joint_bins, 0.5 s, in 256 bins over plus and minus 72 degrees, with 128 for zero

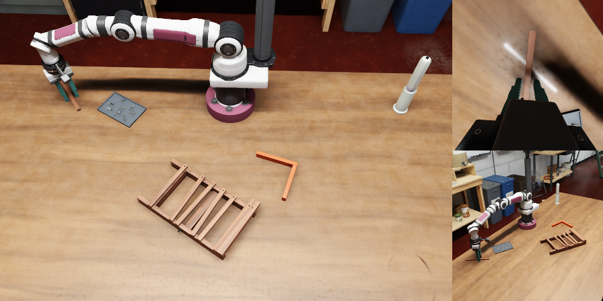R joints 91 77 34 -23 82 29, -7 -570 13, 0 0 -100, -60 80 0, 26. Camera 903 62 1084, -55 -5 -84, -6 100 -3

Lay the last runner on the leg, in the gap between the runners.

128 128 128 128 128 128 58
